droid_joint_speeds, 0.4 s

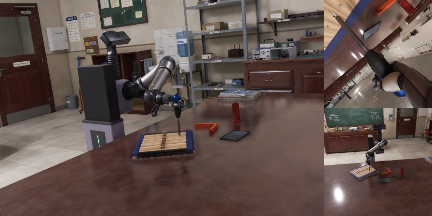R joints -15 127 42 110 -33 80 -27, -191 -652 193, -59 -80 -13, 81 -59 -4, 0, tips 12 49 97, 17 40 99, 4 31 100, -9 39 96. Torso joints 603. Base. Camera -1496 -1586 526, 76 61 -20, 60 -79 -11

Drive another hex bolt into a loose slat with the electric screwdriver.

[0.00, 0.00, 0.00, 0.00, 0.00, 0.00, 0.00, 1.00, 0.000, 0.000, 0.000, 0.000, 0.002, 0.002, 0.002, -0.005, -0.003, 0.000, 0.000, 0.000, 0.000, 0.000, 0.000, 0.000]
